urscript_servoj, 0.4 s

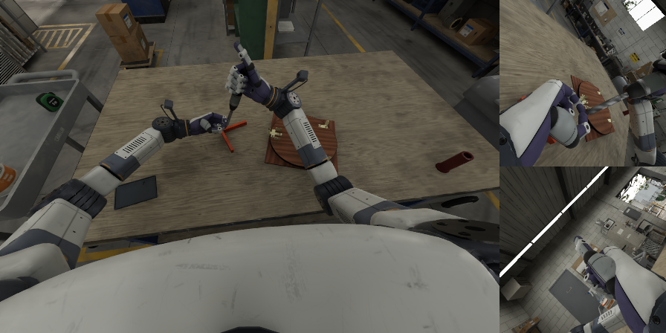R joints 30 11 -19 86 133 -59 5, 525 -2 345, -54 76 37, 84 43 34, 0, tips 67 94 80, 22 35 64, 5 32 59, -11 29 55, -27 35 67. L joints 46 33 -61 73 140 -47 2, 564 17 127, -46 -88 -9, -88 45 18, 0, tips 18 -40 106, 19 -52 108, 7 -44 66, -10 -41 59, -21 -41 53. Torso joints 668. Base. Camera 116 -9 602, 49 -6 -87, -13 -99 0
servoj([0.5232, 0.1878, -0.3378, 1.5047, 2.3234, -1.0337, 0.0827]) # right
rq_move(255) # right
set_thumb([0.067, 0.094, 0.080]) # right
set_index([0.022, 0.035, 0.064]) # right
set_middle([0.005, 0.032, 0.059]) # right
set_ring([-0.011, 0.029, 0.055]) # right
set_little([-0.027, 0.035, 0.067]) # right
servoj([0.8003, 0.5744, -1.0639, 1.2661, 2.4396, -0.8187, 0.0359]) # left
rq_move(255) # left
set_thumb([0.018, -0.040, 0.106]) # left
set_index([0.019, -0.052, 0.108]) # left
set_middle([0.007, -0.044, 0.066]) # left
set_ring([-0.010, -0.041, 0.059]) # left
set_little([-0.021, -0.041, 0.053]) # left
set_torso([0.668])
set_base([0.000, 0.000, 0.0000])

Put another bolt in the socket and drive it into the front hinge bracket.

servoj([0.5247, 0.1888, -0.3385, 1.5061, 2.3223, -1.0343, 0.0820]) # right
set_thumb([0.064, 0.096, 0.080]) # right
set_index([0.022, 0.036, 0.061]) # right
set_middle([0.005, 0.036, 0.056]) # right
set_ring([-0.011, 0.031, 0.051]) # right
set_little([-0.028, 0.037, 0.063]) # right
servoj([0.7995, 0.5778, -1.0647, 1.2775, 2.4369, -0.8117, 0.0417]) # left
set_thumb([0.018, -0.042, 0.105]) # left
set_index([0.019, -0.050, 0.107]) # left
set_base([0.000, 0.000, 0.0001])
